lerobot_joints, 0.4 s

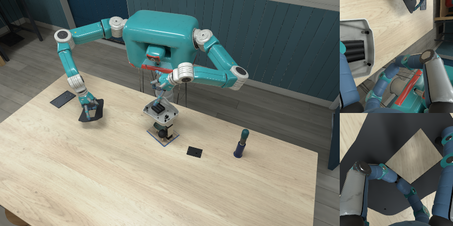R joints 72 66 -85 97 -84 63 -65, 465 -296 93, -1 17 -99, 30 -94 -16, 4, tips 0 -8 111, 78 0 121, 0 9 110, -84 0 117. L joints 64 57 -39 107 -65 72 -5, 428 109 335, -7 -74 -67, 45 -62 64, 0, tips 0 8 116, 91 0 113, 0 -4 112, -91 0 113. Torso joints 445. Base. Camera 1210 449 1079, -64 -22 -74, -31 95 -1
{"right_j1.pos": 71.5, "right_j2.pos": 66.1, "right_j3.pos": -85.0, "right_j4.pos": 97.3, "right_j5.pos": -84.1, "right_j6.pos": 62.8, "right_j7.pos": -64.7, "right_grip.pos": 3, "right_thumb_x.pos": 0.0, "right_thumb_y.pos": -8.1, "right_thumb_z.pos": 110.5, "right_index_x.pos": 78.1, "right_index_y.pos": 0.0, "right_index_z.pos": 120.8, "right_middle_x.pos": 0.0, "right_middle_y.pos": 9.1, "right_middle_z.pos": 110.3, "right_ring_x.pos": -84.1, "right_ring_y.pos": 0.0, "right_ring_z.pos": 116.9, "left_j1.pos": 63.5, "left_j2.pos": 56.5, "left_j3.pos": -38.8, "left_j4.pos": 107.0, "left_j5.pos": -65.4, "left_j6.pos": 71.8, "left_j7.pos": -5.1, "left_grip.pos": 0, "left_thumb_x.pos": 0.0, "left_thumb_y.pos": 7.6, "left_thumb_z.pos": 115.8, "left_index_x.pos": 91.0, "left_index_y.pos": 0.0, "left_index_z.pos": 112.8, "left_middle_x.pos": 0.0, "left_middle_y.pos": -3.9, "left_middle_z.pos": 112.5, "left_ring_x.pos": -91.3, "left_ring_y.pos": 0.0, "left_ring_z.pos": 112.5, "t1.pos": 445.4, "forward.pos": 0.0, "left.pos": 0.0, "turn_left.pos": 0.0}

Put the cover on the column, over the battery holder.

{"right_j1.pos": 71.2, "right_j2.pos": 69.7, "right_j3.pos": -79.1, "right_j4.pos": 103.1, "right_j5.pos": -70.3, "right_j6.pos": 56.9, "right_j7.pos": -27.7, "right_grip.pos": 0, "right_thumb_x.pos": 0.0, "right_thumb_y.pos": 1.6, "right_thumb_z.pos": 102.4, "right_index_x.pos": 75.1, "right_index_y.pos": 0.0, "right_index_z.pos": 122.2, "right_middle_x.pos": 0.0, "right_middle_y.pos": -4.0, "right_middle_z.pos": 100.8, "right_ring_x.pos": -78.9, "right_ring_y.pos": 0.0, "right_ring_z.pos": 119.8, "left_j1.pos": 44.7, "left_j2.pos": 44.2, "left_j3.pos": -23.3, "left_j4.pos": 109.8, "left_j5.pos": -57.7, "left_j6.pos": 58.1, "left_j7.pos": -38.4, "left_grip.pos": 25, "left_thumb_x.pos": 0.0, "left_thumb_y.pos": 23.0, "left_thumb_z.pos": 123.3, "left_index_x.pos": 96.3, "left_index_y.pos": 0.0, "left_index_z.pos": 108.5, "left_middle_x.pos": 0.0, "left_middle_y.pos": -22.6, "left_middle_z.pos": 122.8, "left_ring_x.pos": -96.1, "left_ring_y.pos": 0.0, "left_ring_z.pos": 108.4, "t1.pos": 449.9, "forward.pos": 0.1, "left.pos": 0.0, "turn_left.pos": 0.0}
